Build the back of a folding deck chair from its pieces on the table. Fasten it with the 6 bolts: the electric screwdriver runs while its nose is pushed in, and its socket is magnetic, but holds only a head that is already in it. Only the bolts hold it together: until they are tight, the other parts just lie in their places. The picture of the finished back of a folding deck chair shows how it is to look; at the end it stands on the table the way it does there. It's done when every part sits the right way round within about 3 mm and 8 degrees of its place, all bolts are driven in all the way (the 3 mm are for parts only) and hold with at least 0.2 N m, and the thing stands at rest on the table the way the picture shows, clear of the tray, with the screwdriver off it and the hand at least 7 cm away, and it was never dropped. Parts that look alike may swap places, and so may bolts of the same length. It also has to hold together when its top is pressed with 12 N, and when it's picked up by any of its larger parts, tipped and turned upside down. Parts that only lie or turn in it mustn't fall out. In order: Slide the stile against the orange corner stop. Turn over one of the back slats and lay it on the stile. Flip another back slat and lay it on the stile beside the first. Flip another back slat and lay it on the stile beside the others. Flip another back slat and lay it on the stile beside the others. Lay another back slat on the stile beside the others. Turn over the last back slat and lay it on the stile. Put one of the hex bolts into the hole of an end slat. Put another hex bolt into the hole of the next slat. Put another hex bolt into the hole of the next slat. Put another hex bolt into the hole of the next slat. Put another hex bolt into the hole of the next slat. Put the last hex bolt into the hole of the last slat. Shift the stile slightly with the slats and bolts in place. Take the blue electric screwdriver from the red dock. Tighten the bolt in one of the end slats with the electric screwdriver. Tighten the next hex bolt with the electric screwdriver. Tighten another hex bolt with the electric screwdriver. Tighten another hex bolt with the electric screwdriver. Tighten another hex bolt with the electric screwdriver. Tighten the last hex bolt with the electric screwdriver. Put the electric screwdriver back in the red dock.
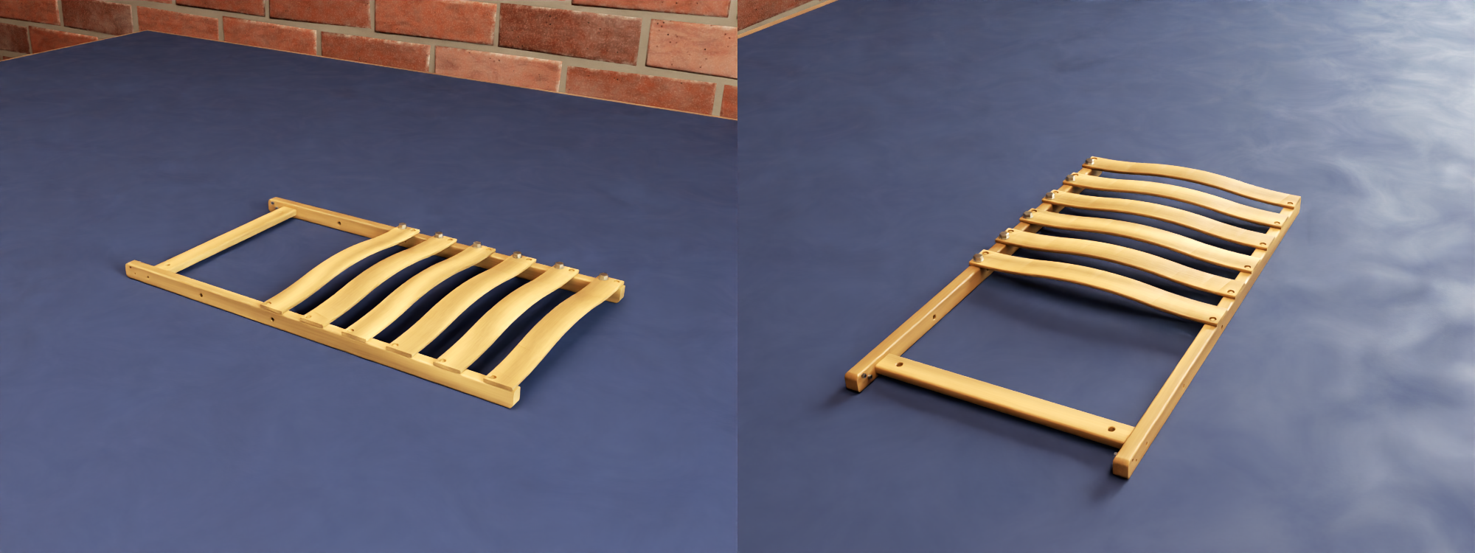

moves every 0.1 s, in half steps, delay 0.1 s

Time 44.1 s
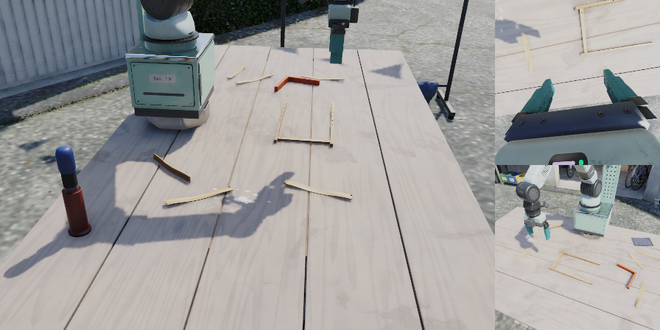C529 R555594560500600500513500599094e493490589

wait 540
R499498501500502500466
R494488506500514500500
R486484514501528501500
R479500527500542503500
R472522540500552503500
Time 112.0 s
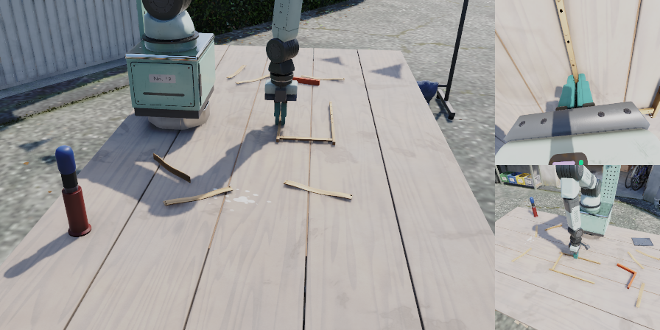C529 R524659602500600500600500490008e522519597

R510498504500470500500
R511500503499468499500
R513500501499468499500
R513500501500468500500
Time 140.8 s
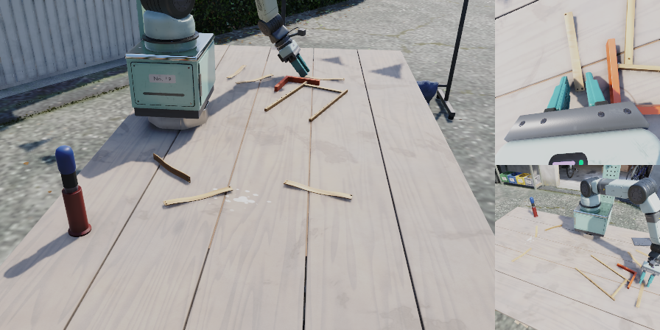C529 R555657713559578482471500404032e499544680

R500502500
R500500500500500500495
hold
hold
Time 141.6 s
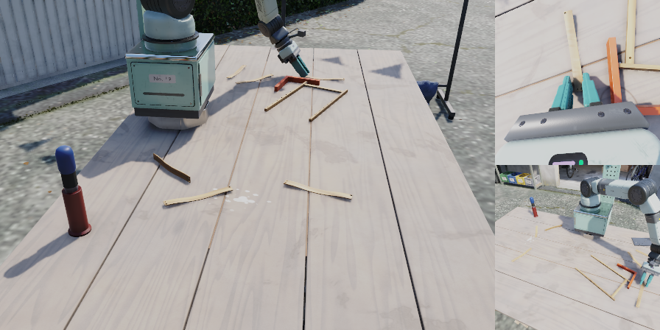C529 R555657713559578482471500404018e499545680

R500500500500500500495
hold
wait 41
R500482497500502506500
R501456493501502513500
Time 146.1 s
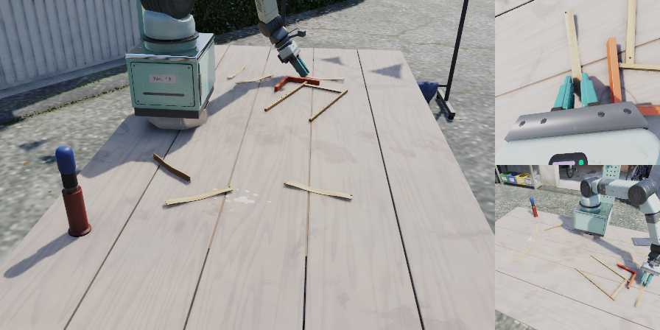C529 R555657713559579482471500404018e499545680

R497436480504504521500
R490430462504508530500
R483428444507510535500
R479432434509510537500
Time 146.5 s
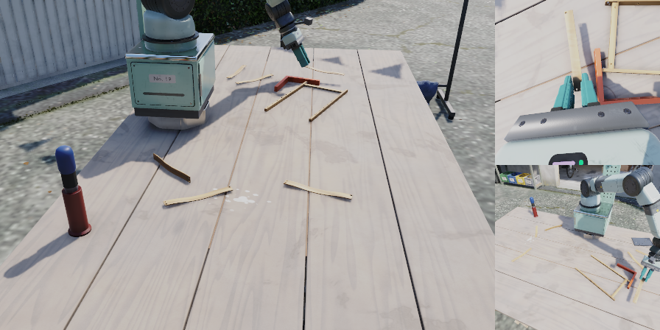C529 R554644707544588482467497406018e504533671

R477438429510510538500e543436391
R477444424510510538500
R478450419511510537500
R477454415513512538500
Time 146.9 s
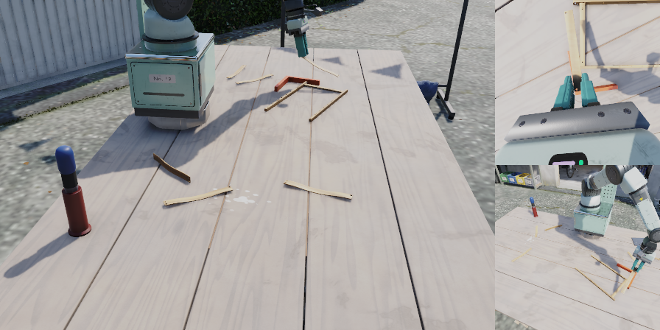C529 R549631692519597487462495408018e512519650

R476456414514512537500
R474458415516512535500
R474462412517512537500
R473468414517510537500
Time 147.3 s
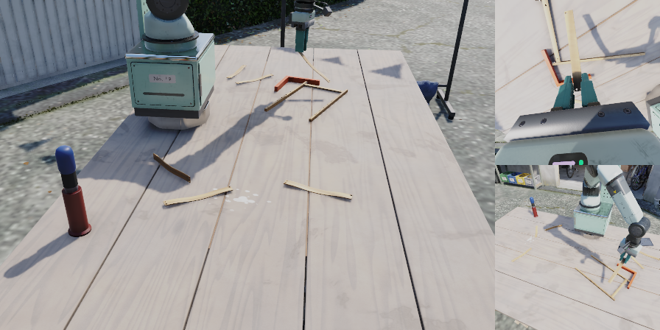C529 R544622674493600497455494411018e516511625

R471472415519510535500
R470472414520512534500
R470474414520512534500
R471476415520512534500
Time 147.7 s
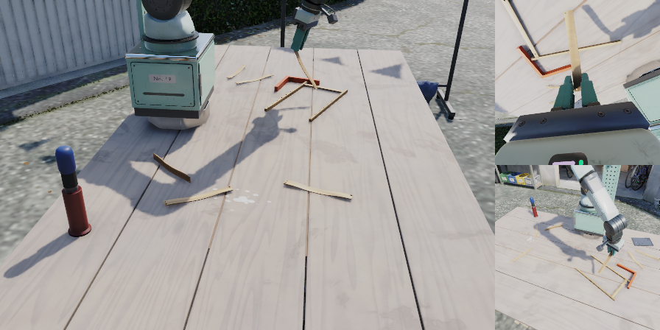C529 R539616657470595512450495414018e517510601

R473482417521512532500
R470486420523510531500
R467492420523510531500
R470494425524510530500
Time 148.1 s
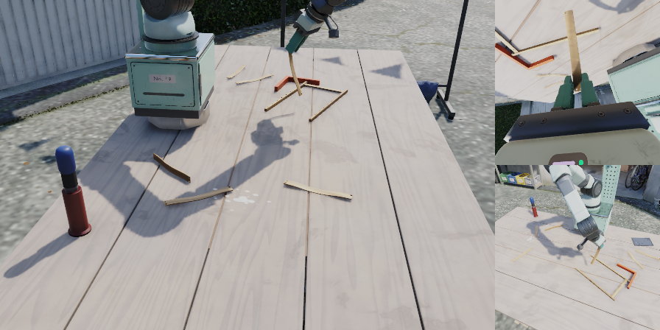C529 R532612639451582529444496417018e514515579

R473498428524512530500
R474502429523510528500
R476508431523510528500
R480512432526510528500
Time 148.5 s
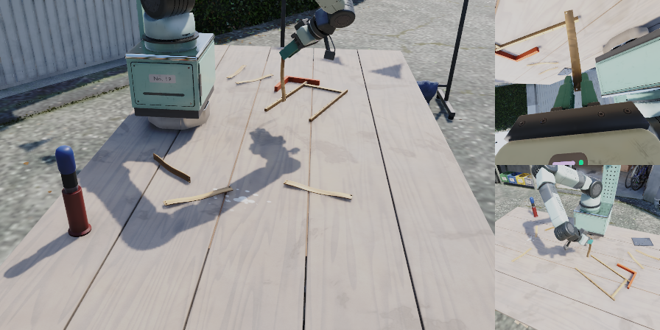C529 R527612624439564546438498421018e510524561

R486518438526510528500
R490526442527510527500
R498534445526508525500
R512542445524508524500
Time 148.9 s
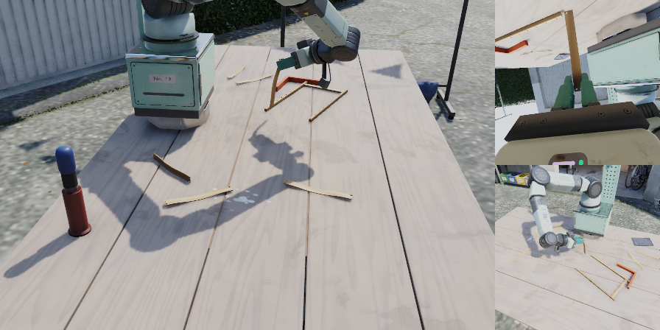C529 R524616611432541561433499426018e507539548

R537546443514506514500
R559546440501502501500
R568538440487500487500
R559528446477500477500
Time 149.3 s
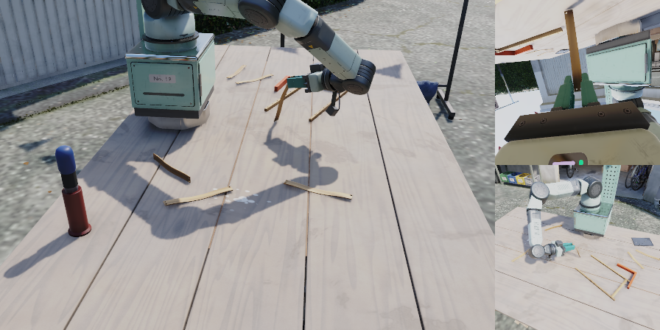C529 R533625599432531566430500428018e509556546

R554524446472500472500
R551522449472500472500
R551524452470500470500
R546524456472500472500
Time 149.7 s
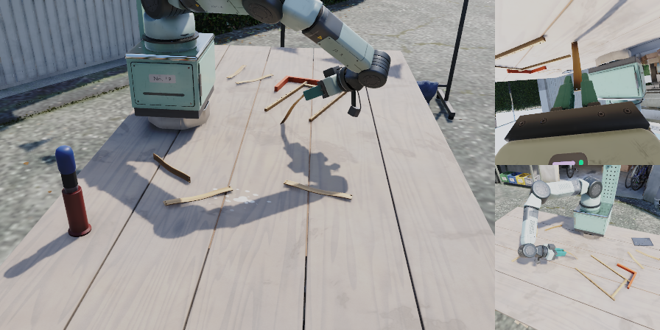C529 R544631587440555559430500429018e511554549

R545526455473500470500
R542530455473500470500
R542532457470500470500
R541534462472500472500
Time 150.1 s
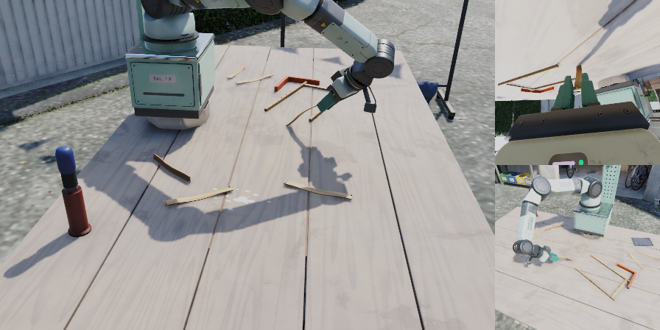C529 R553637578454576546430500429018e511549550

R539538463472500472500
R532540465472500472500
R530542467472500472500
R531544469472500472500
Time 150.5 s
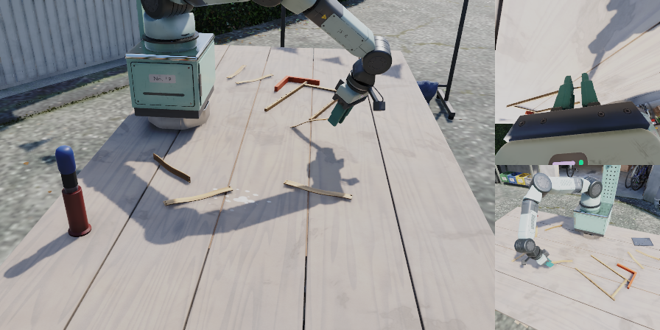C529 R561644570471591528430500429018e511545552

R528546474472500472500
R523544480473500470500
R517540486477500475500
R511532491480500480500
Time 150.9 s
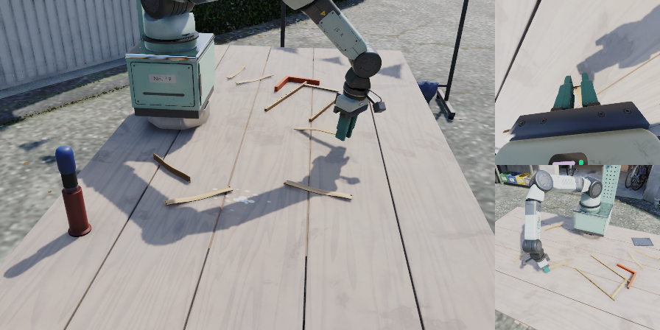C529 R566654565490599510430500429018e512541554

R507524496486500486500
R503518497490500490500
R500510497494500494500
hold
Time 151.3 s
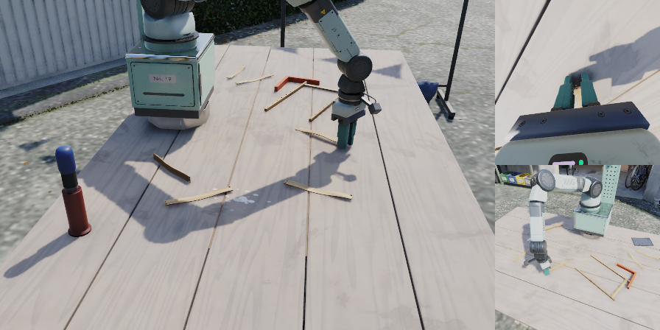C529 R568659564499600501430500429018e515539558

hold
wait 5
R500500500500500500516
R500502500
R499504501
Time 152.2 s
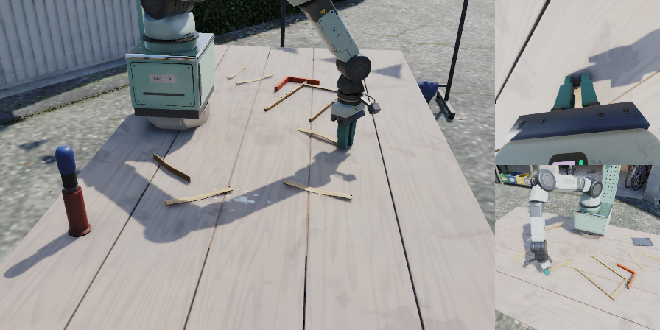C529 R567659564500600500430500429018e515538559

R485502516
R466496531
R455494543
R452496543
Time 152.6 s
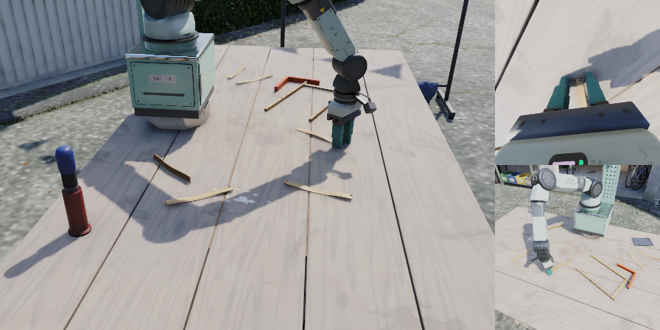C529 R564659568500600500430500429034e515536560

R461500537
R473504527e503488511
R486504514
R494502506
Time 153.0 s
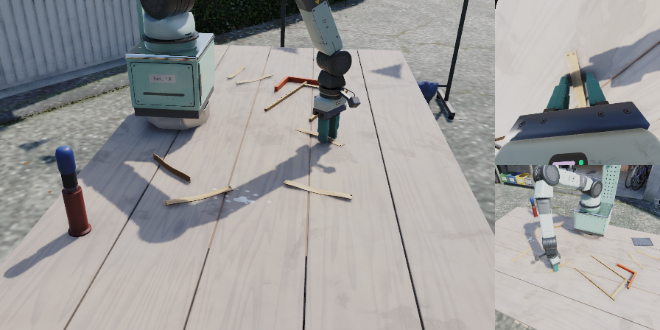C529 R556659575500600500430500429034e516530565

hold
R500500500500500500496
hold
hold
hold
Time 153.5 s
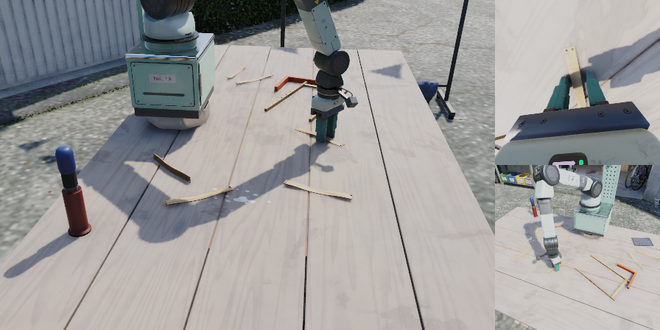C529 R555659576500600500430500429033e516530565

R500500500500500500496
hold
R500500500500500500496
hold
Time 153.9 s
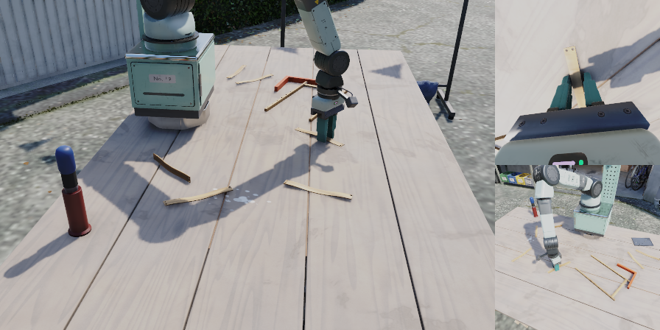C529 R555659576500600500430500429026e516530565

R500500500500500500496
hold
R500500500500500500496
hold
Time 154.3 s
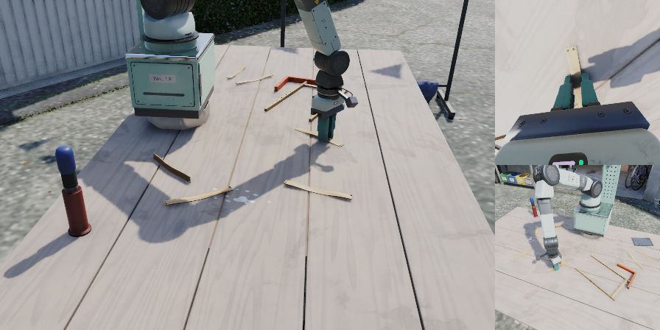C529 R555659576500600500430500429018e516530565

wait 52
R499492504501498499500
R494470511506496497500
R489454528510494493500
R479450558516490487500
R468458586516488487500
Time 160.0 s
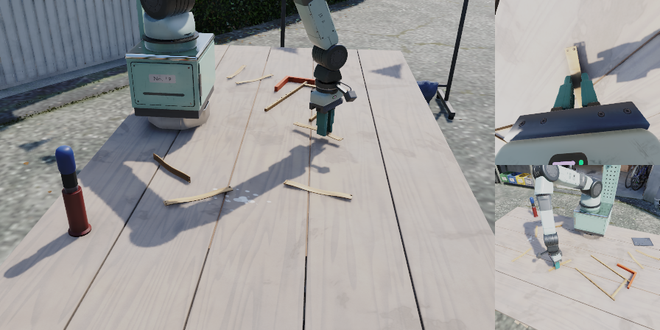C529 R554654578503600503432504427018e512525564

R462472601511488491500
R461486608504488496500
R461498605496488501500
R461506594490488507500
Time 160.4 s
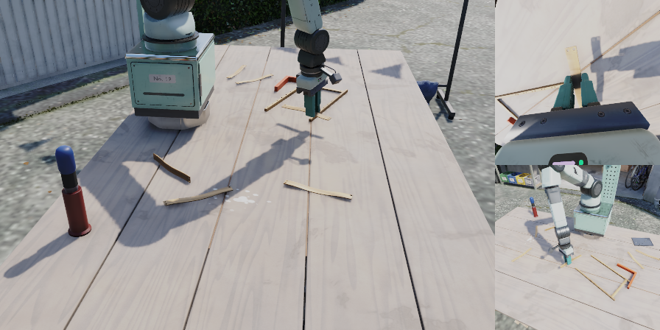C529 R547648598509599512439515422018e512515575

R462514581486488511500
R466522560484490513500
R479530533489492509500
R489530514493494504500
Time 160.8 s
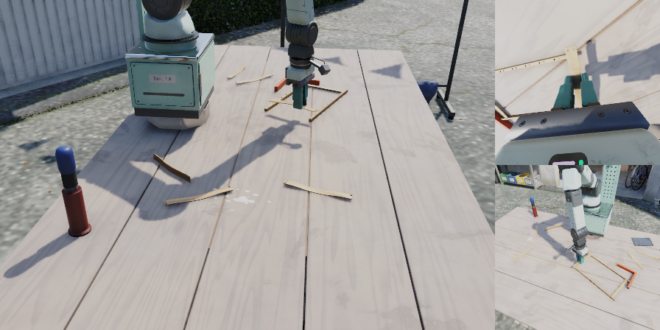C529 R539650615502600503445504416018e519513599

hold
hold
R500500500
hold
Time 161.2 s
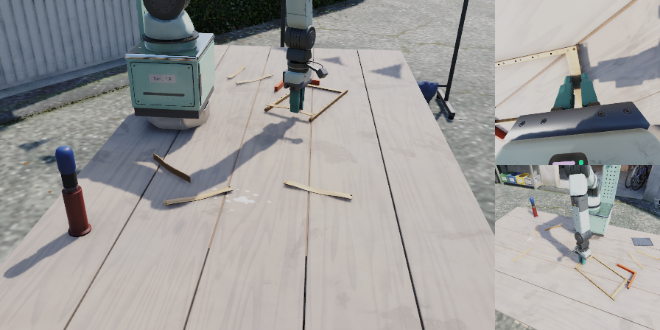C529 R538654617500600500447500415018e521516605

R500500500
hold
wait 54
R499502499
R499504499
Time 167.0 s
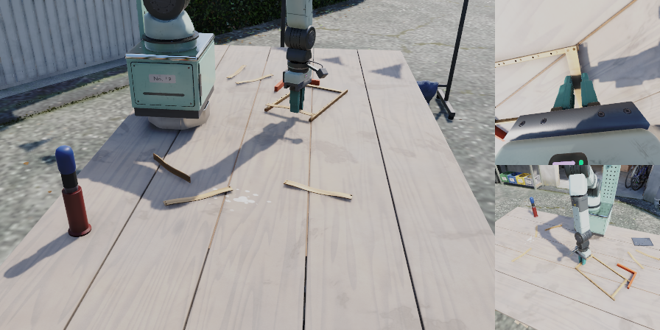C529 R538654617500600500447500415018e521516605

R499508499
R499512499
R499510499
hold
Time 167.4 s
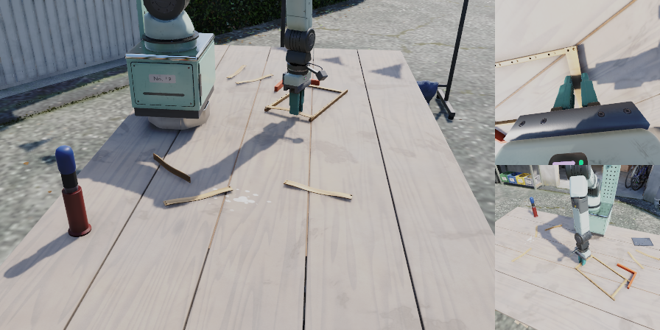C529 R537656616500600500447500415018e522517606

R501504499
hold
R503502500
hold
R501502501
R500502503500498500500
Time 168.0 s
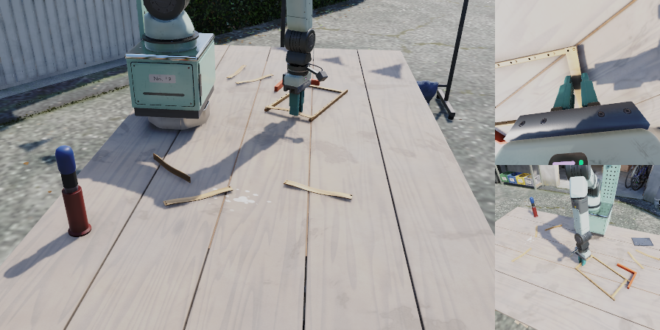C529 R537656616500600500447500415018e522518606

R499502501
hold
hold
hold
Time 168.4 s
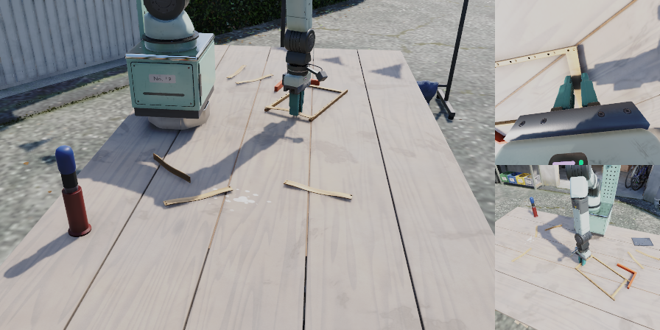C529 R537656616500600500448500415018e522518607

R501500499
hold
hold
hold
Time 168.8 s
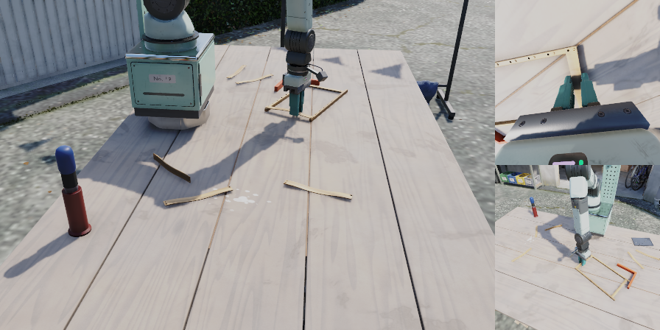C529 R537656616500600500448500415018e522518606

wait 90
R500500500500500500515
R500500500500500500505
hold
hold
hold
R500488503500504500500
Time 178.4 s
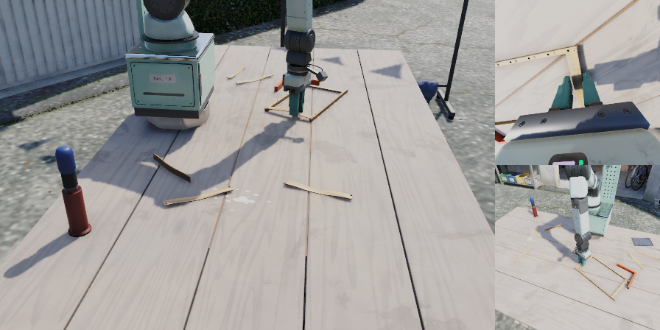C529 R537656616500600500448500415023e522518606

R497468506500510500500e483474480
R492456520499522501500
R485454538499538501540
R473458561497550503540
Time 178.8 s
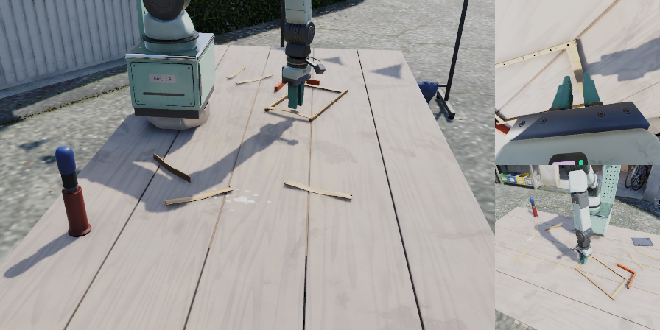C529 R536650619499600500439499421023e520514604

R464464574497558503540
R461474585499558501540
R459480589497558500528
R457484595497558500500
